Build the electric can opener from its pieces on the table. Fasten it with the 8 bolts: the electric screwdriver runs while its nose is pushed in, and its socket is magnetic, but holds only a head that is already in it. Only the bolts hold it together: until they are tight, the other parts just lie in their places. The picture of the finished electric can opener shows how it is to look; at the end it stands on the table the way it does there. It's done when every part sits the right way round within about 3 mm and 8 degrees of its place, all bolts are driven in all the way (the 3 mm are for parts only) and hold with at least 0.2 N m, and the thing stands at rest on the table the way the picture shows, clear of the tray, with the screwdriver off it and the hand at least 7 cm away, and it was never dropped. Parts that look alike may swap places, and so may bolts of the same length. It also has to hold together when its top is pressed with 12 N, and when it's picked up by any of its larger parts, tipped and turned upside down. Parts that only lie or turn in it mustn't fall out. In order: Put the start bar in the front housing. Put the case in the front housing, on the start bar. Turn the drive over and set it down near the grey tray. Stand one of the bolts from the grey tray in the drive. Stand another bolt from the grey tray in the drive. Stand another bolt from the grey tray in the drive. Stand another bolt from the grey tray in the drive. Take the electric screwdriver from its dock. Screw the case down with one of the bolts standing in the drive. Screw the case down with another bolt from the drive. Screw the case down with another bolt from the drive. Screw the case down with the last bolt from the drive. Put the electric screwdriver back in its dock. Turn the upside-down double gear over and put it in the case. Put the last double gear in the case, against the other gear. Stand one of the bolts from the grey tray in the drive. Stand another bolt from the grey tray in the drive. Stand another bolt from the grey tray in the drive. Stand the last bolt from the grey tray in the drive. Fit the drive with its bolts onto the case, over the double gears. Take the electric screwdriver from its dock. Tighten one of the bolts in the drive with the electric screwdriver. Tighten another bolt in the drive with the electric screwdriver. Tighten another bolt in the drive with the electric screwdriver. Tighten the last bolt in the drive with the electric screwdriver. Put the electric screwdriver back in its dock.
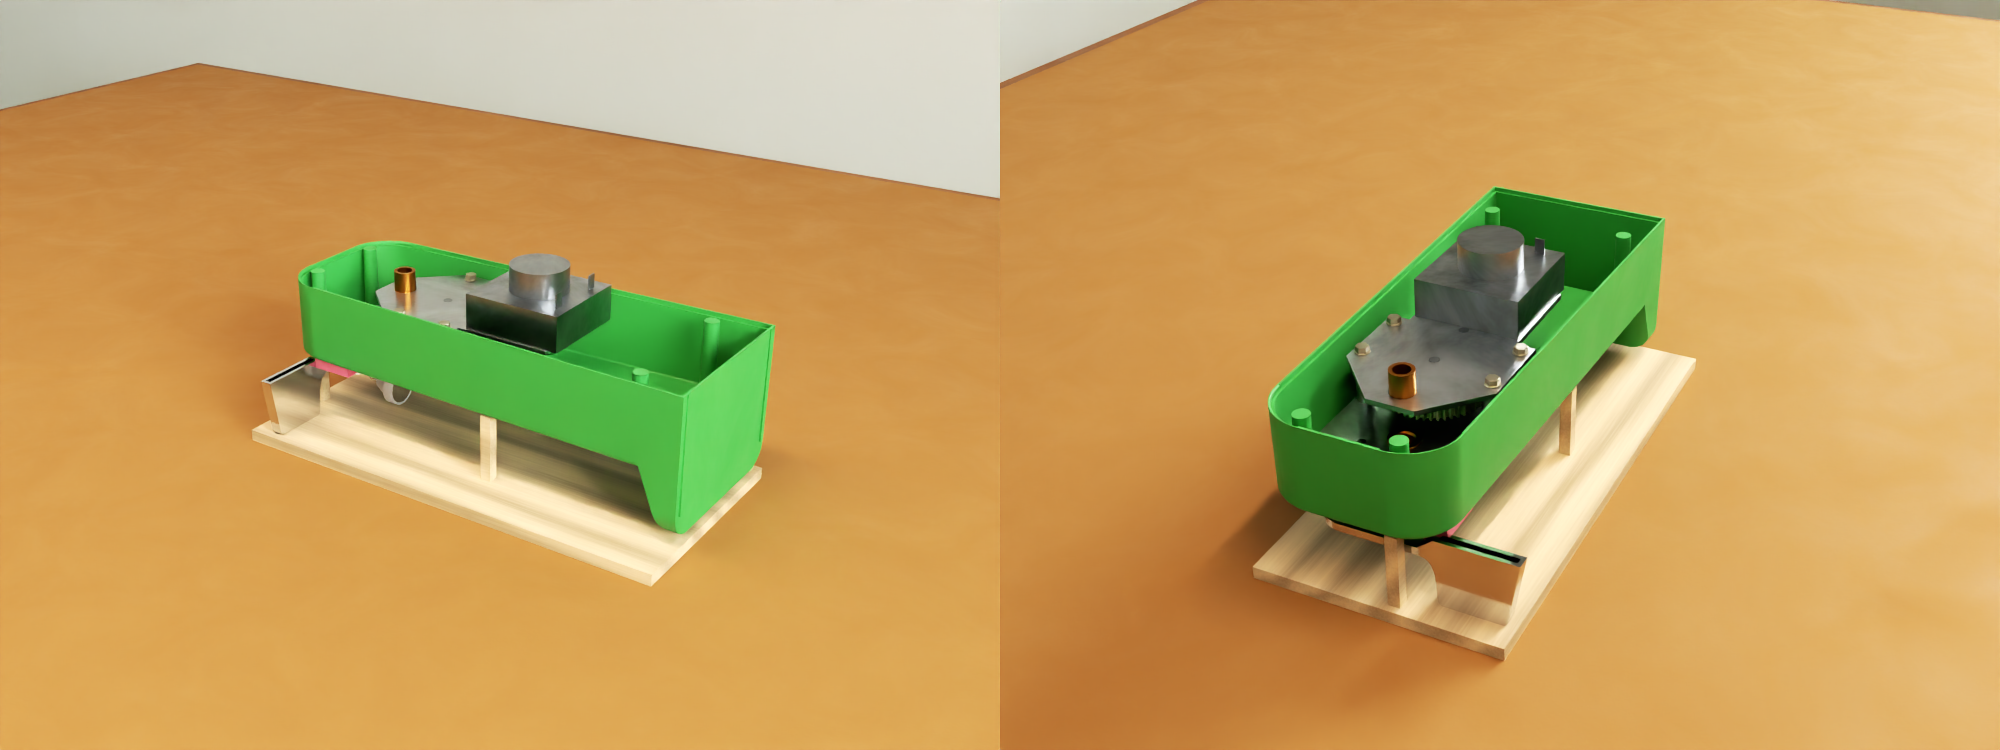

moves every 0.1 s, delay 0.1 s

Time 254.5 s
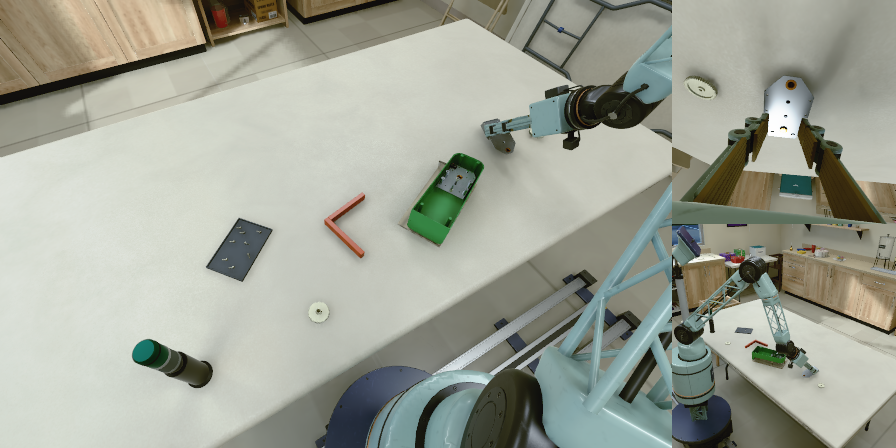C557 R622655435478573564405500468051e616484341 E502557

hold
hold
hold
hold
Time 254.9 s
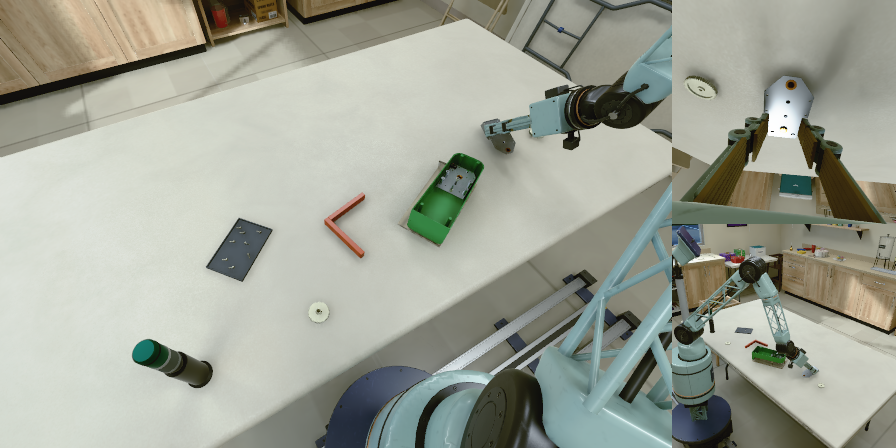C557 R622655435478573565405500468051e616484341 E502557

hold
hold
hold
hold
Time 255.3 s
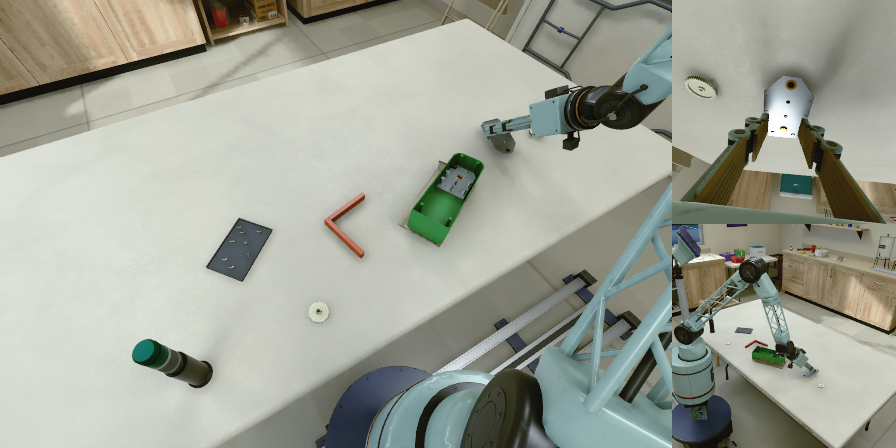C557 R622655435479573565405500468051e616484341 E502557

hold
hold
hold
hold
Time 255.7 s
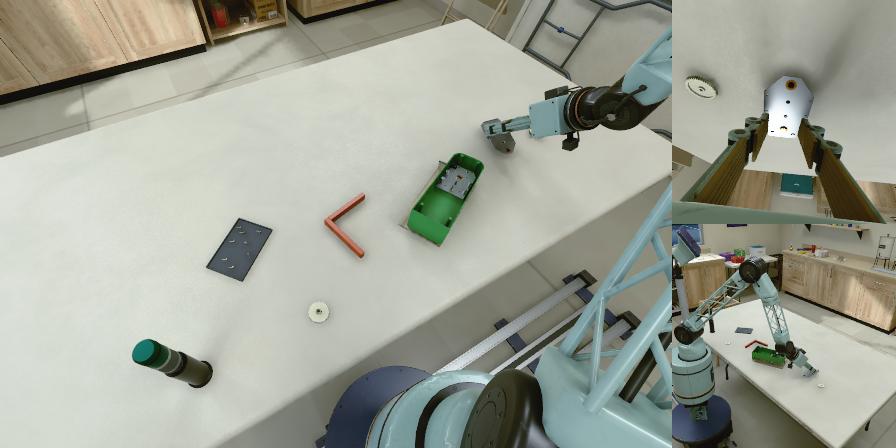C557 R622655435478573564405500468051e616484341 E502557

hold
hold
hold
hold
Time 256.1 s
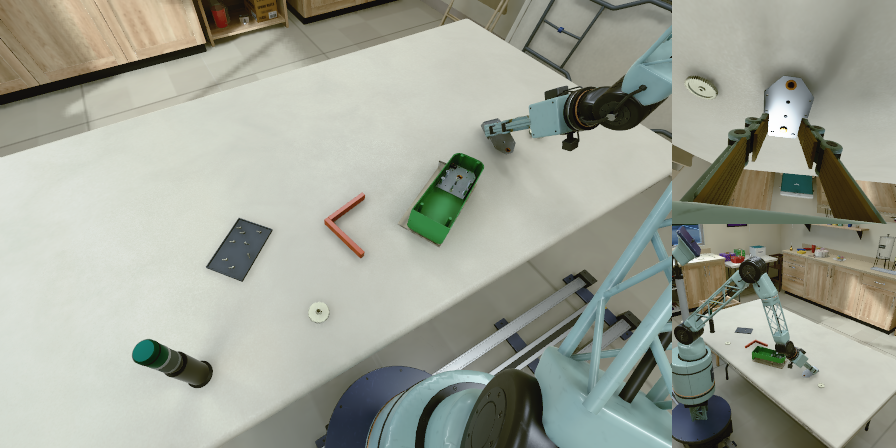C557 R622655435478574564405500468051e615484341 E502557

hold
hold
R499498500
R499492499
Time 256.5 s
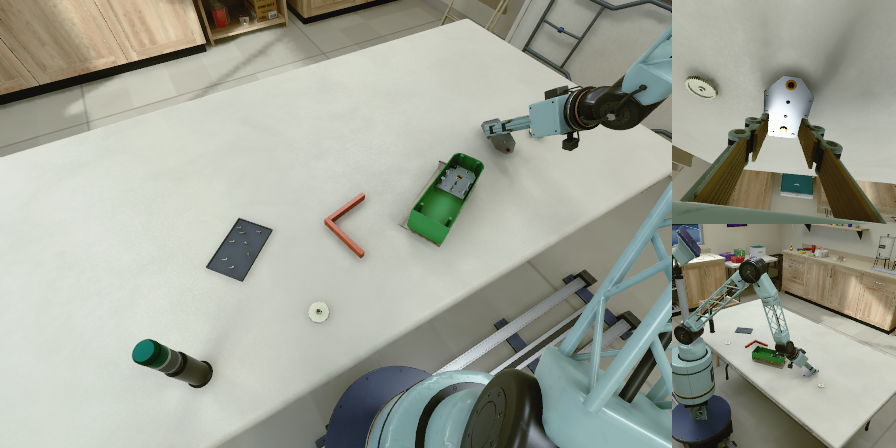C557 R622655435478573564405500468051e615484341 E502557

R499486499500500500500
R499483499496499497500
R499485500492497494500
R499489501490496492500
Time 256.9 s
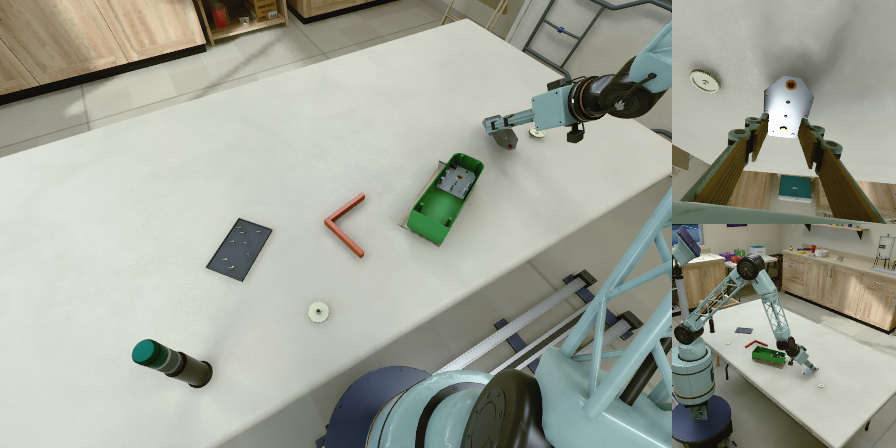C557 R621650435480578559406501466051e611479338 E502557

R499493501490496491500
R499497501490497491500
R500497501492498492500
R500496501493498493500
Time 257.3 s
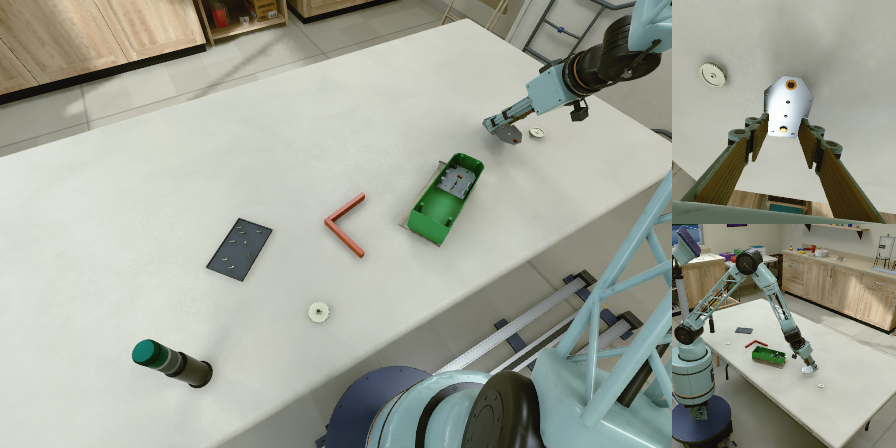C557 R621648435487588546408507461051e603475338 E502557

R500497502493497493500
R499498501493497493500
R500498501493498493500
R500498501494498494500
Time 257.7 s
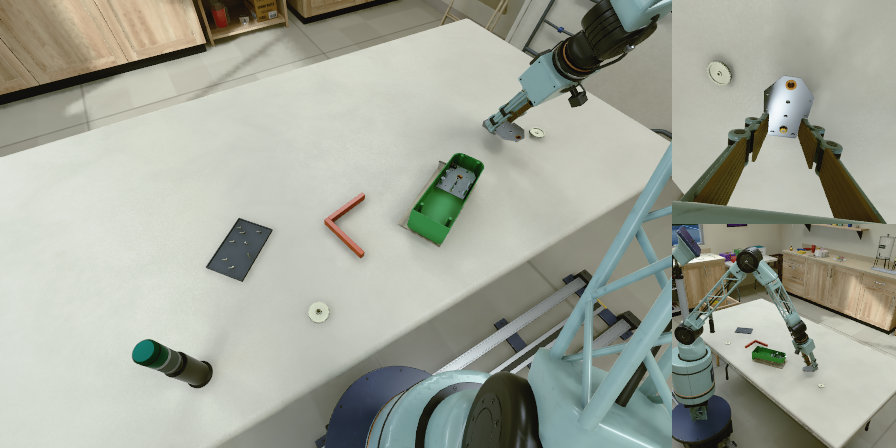C557 R621648435492592538410510457051e599475339 E502557

R500498502493498494500
R500499502492497493500
R499499501491497492500
R499499501491497491500
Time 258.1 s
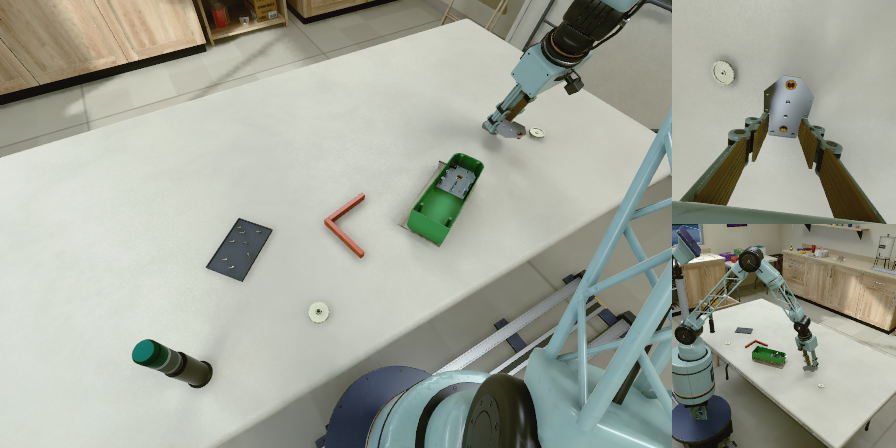C557 R620648436500597525414513451051e593476343 E502557

R499499501490496489500
R499500501488496488500
R498500502485495486500
R498500502481494483500
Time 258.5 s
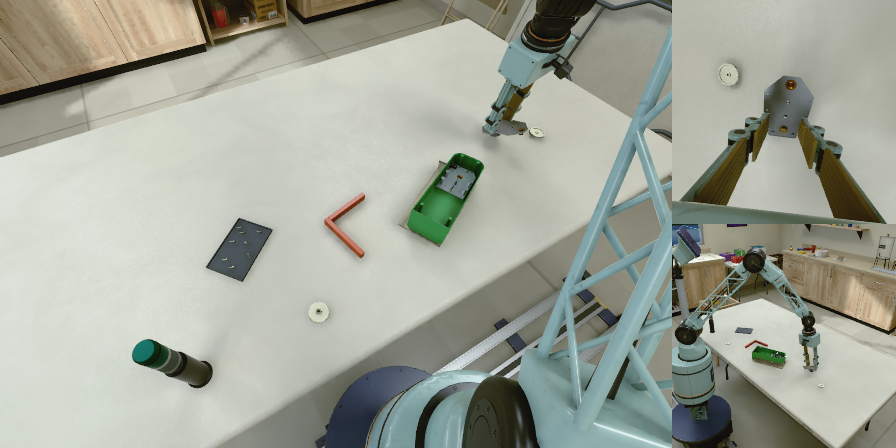C557 R619648436513599508419515444051e585480350 E502557

R498500503478493480500
R498501503478492479500
R498501503478491479500
R498501503477491479500
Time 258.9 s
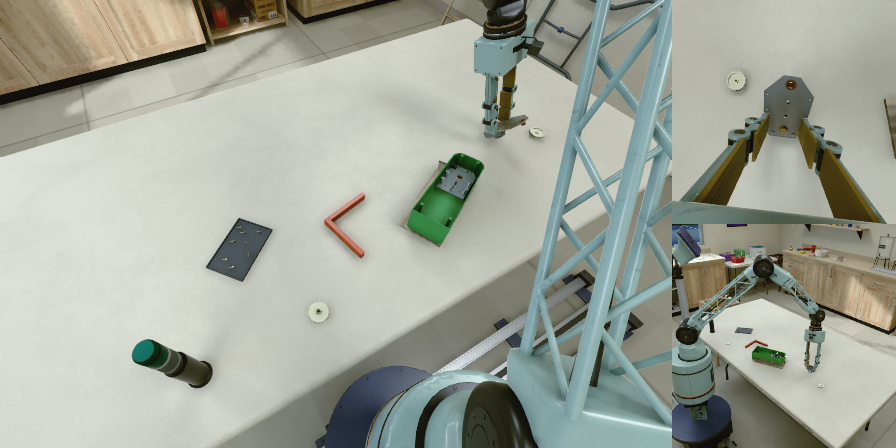C557 R618649436538590480430515430051e573494366 E502557

R498501503477491478500
R497503502477492478500
R497503502478492479500
R497504502479492481500
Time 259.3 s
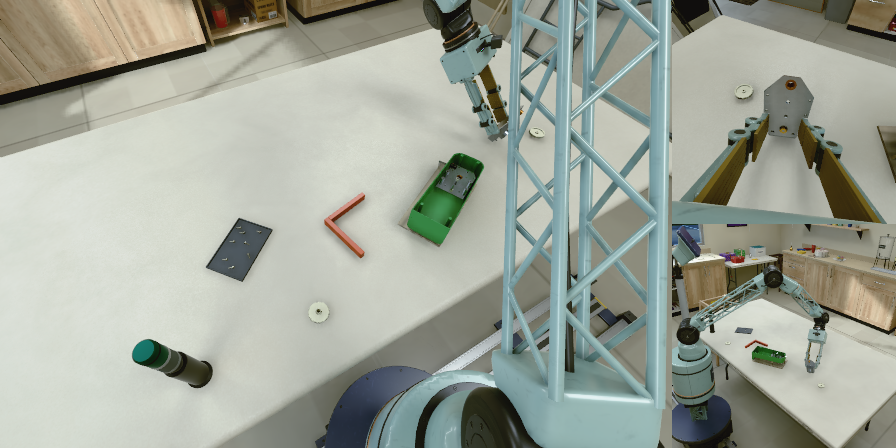C557 R617650436563567460441508420051e560515382 E502557

R498505502482493484500
R499508501487495488500
R500510500492497492500
R501510499
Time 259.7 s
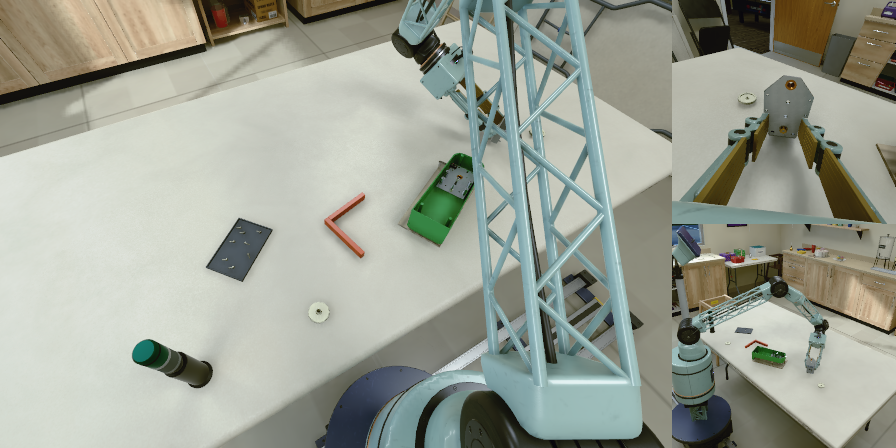C557 R616653437576547454448501415051e553532391 E502557

R500508499499499499500
hold
hold
hold
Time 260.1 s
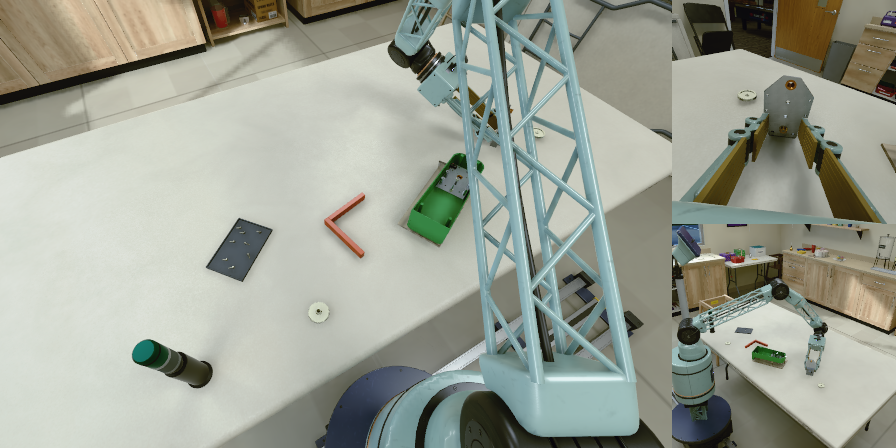C557 R616655437576546454448501414051e552534392 E502557

hold
hold
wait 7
R499500500
R499501500
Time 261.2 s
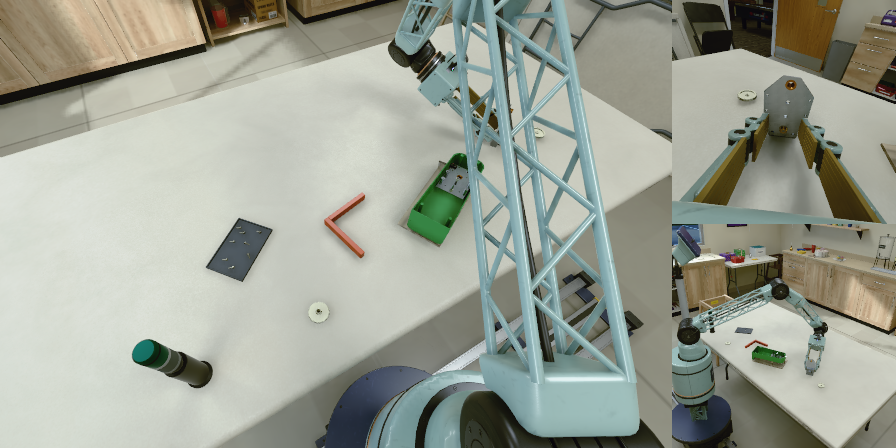C557 R616655437576546454448501414051e553534392 E502557

R500501500
R500500500
hold
hold
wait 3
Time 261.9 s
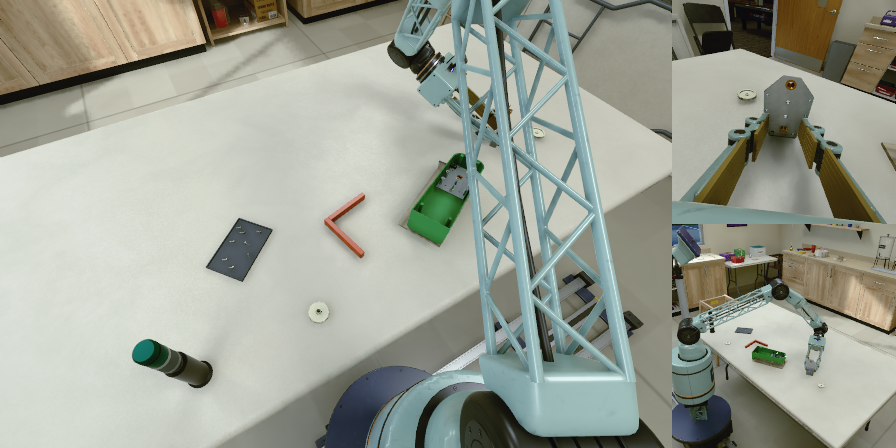C557 R616656437576546454448501414051e552535392 E502557

hold
R500501500500500500529
hold
hold
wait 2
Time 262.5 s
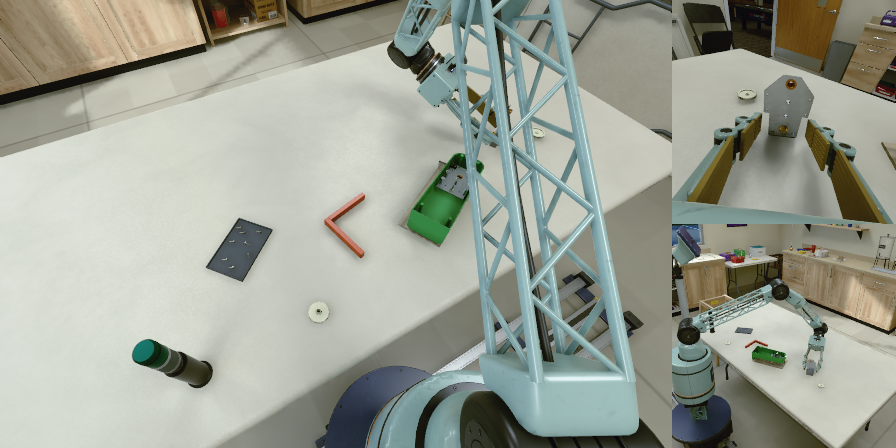C557 R616656437576546454448501414081e552535392 E502557

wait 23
R496497503
R490493507500498502500
R483487511497495508500
R479482513494493515500
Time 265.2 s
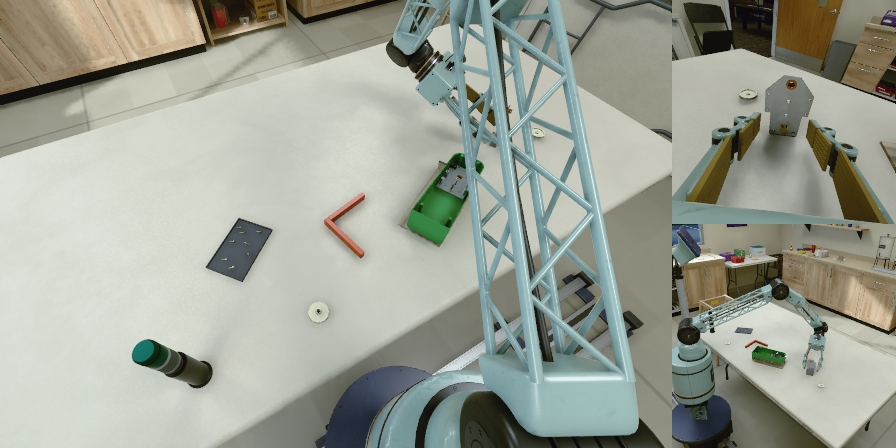C557 R614654439576547456450499413080e550532391 E502557

R480481512491491521500
R483481510489489525500
R488482507488487527500
R491482506489486528500
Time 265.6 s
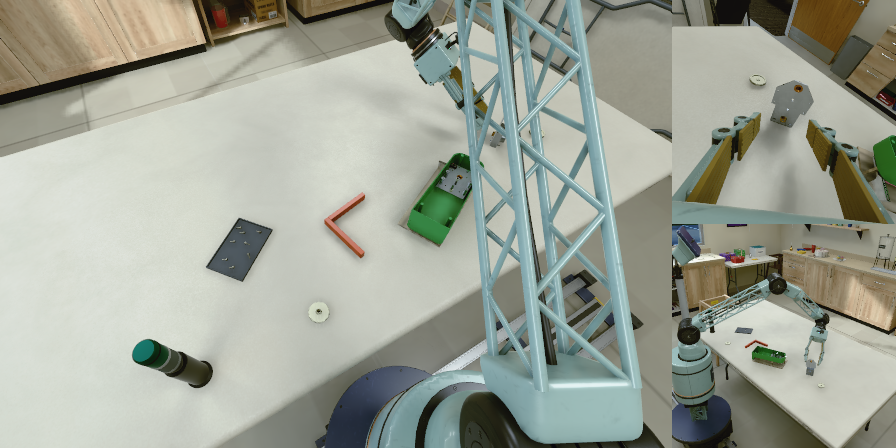C557 R606646443567562458467474409080e552521385 E502557

R495484503490486528500
R498484501491485527500
R503486499492484527500
R505487496493483527500
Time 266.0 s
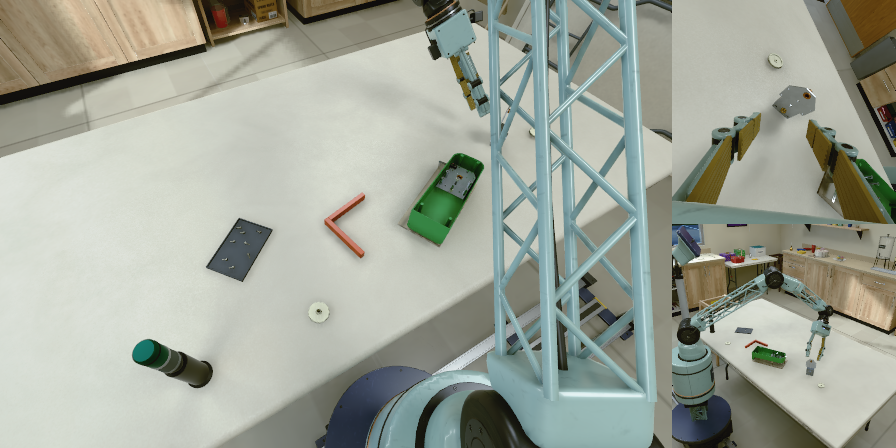C557 R604640445550577461501454411080e559509378 E502557

R507489496494483527500
R508490495495482526500
R510491495497481526500
R512490493499480525500
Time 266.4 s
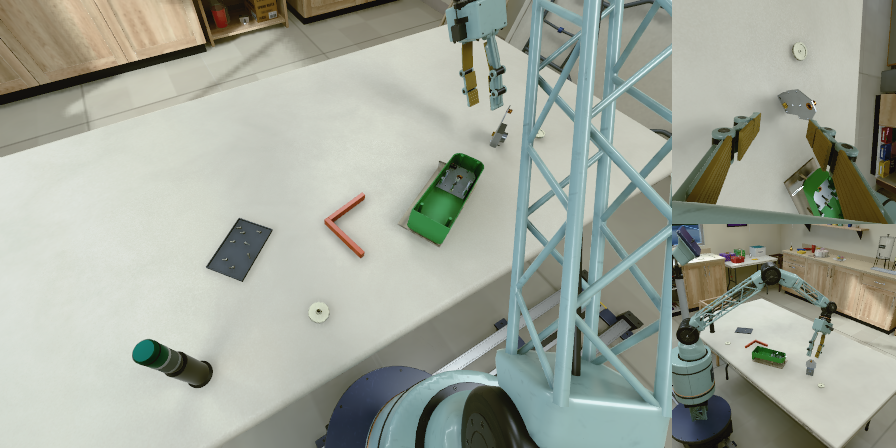C557 R606635443530588464541454421080e570501372 E502557

R512492493501480525500
R512493492503479524500
R513494492504478523500
R514494491506478523500
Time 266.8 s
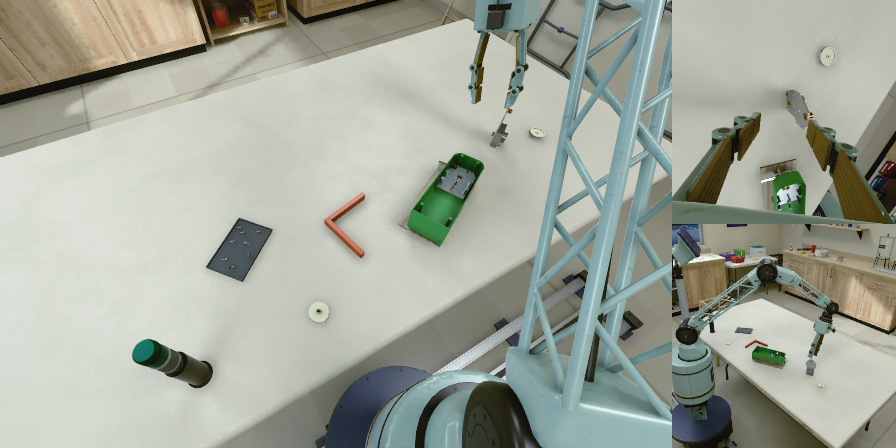C557 R611632440510595472575474439080e582493363 E502557

R515495491508478522500
R516495491509477521500
R515496492511477519500
R514499492513477518500
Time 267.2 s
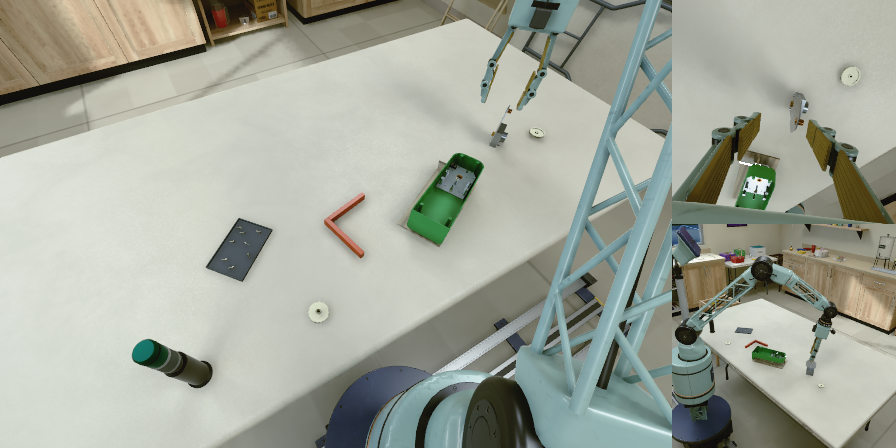C557 R617630437490598482594504467080e594488355 E502557

R515499491515478516500
R516499491516478514500
R516501490516478512500
R517503490518479511500
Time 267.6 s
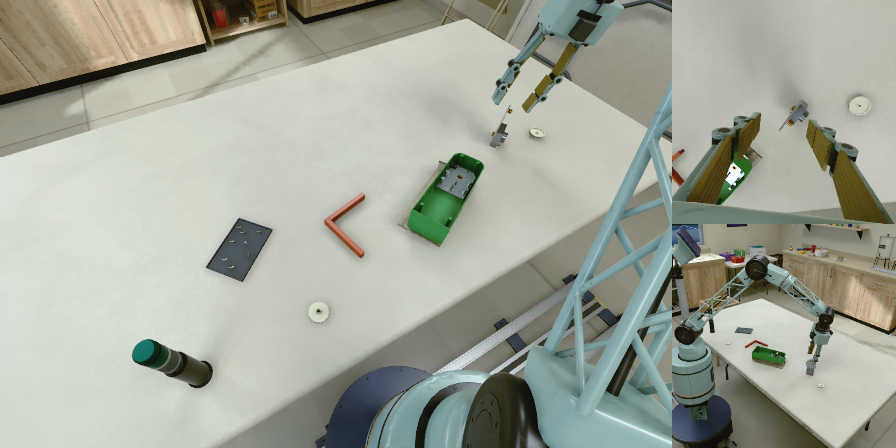C557 R623630434473596496596527503080e604484347 E502557

R516505491519479509500
R516505491519480507500
R513508492519480505500
R513512492520481504500
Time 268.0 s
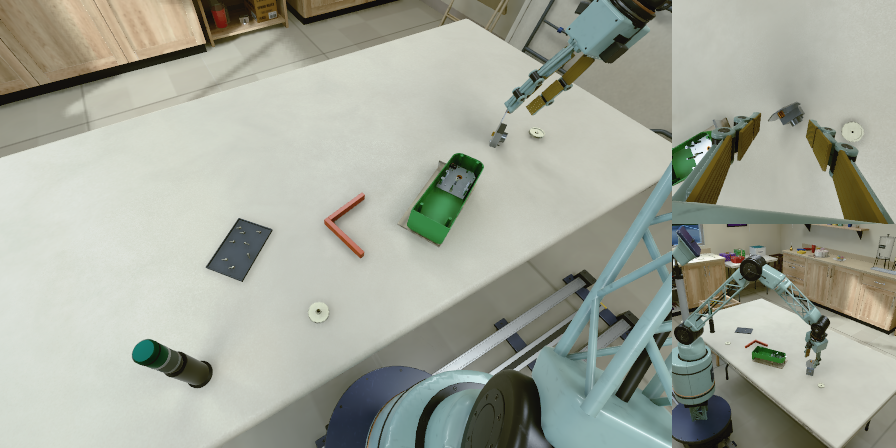C557 R629632430462592510587532539080e614482340 E502557

R511516494520481503500
R508520496520481501500
R504523499520481499500
R498528501520481497500
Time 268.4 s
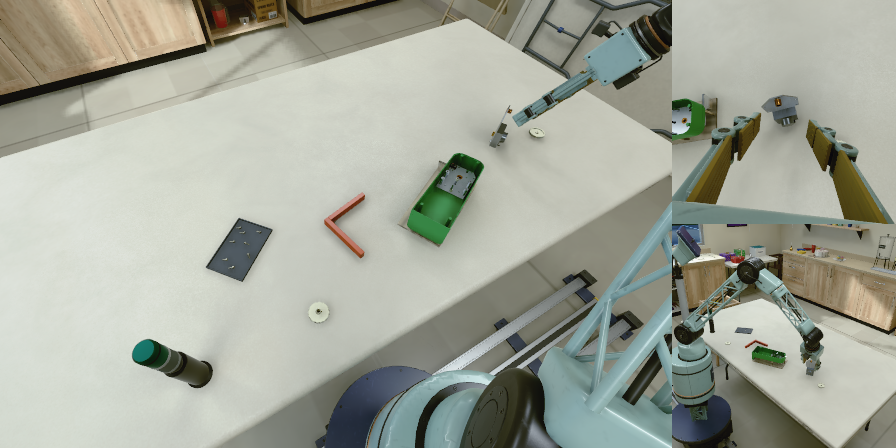C557 R633639428455586523570519569080e622485338 E502557

R493531503517483497500
R489530505511487498500
R489525505506492499500
R490519505
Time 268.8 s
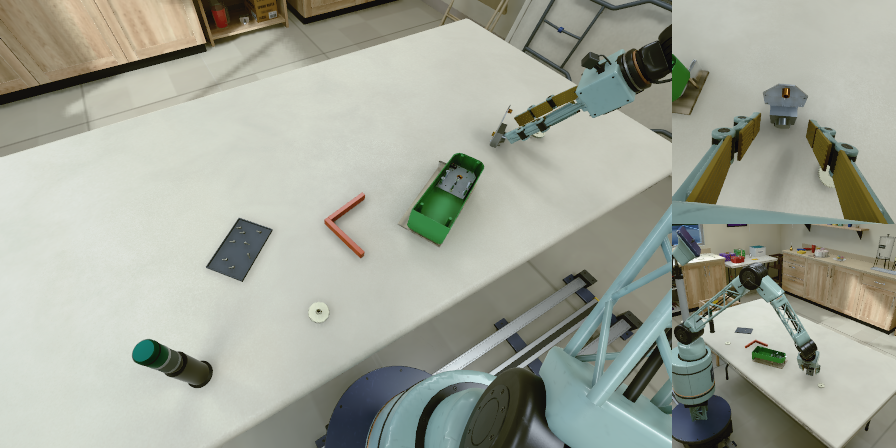C557 R630650430451582530553501585080e626492343 E502557

R493511503500499500500
R497505502
hold
hold
